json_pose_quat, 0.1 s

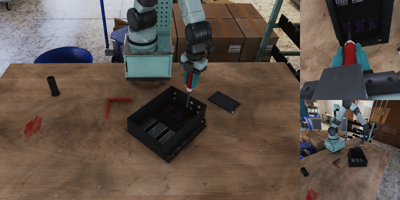R 384 177 271, 0 0 -100, -68 -73 0, 27. Camera 1176 1 897, -74 1 -67, 1 100 0
{"arm": {"position": [0.384, 0.177, 0.271], "rotation": [0.002, 0.931, -0.365, 0.000], "gripper": 0.027}}

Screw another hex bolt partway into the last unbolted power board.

{"arm": {"position": [0.390, 0.171, 0.238], "rotation": [0.004, 0.929, -0.370, 0.002], "gripper": 0.000}}
